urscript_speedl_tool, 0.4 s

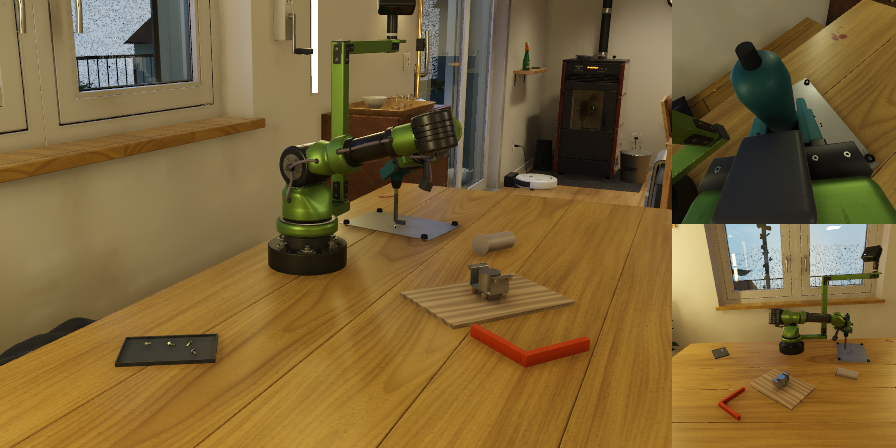R 143 337 1770, -43 53 72, 86 1 51, 35. Camera 1244, 0 26 97, 100 -1 0

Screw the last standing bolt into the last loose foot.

speedl(in_tool([-0.016, 0.001, 0.013, 0.00, 0.00, 0.00]), a=5)
rq_move(255)
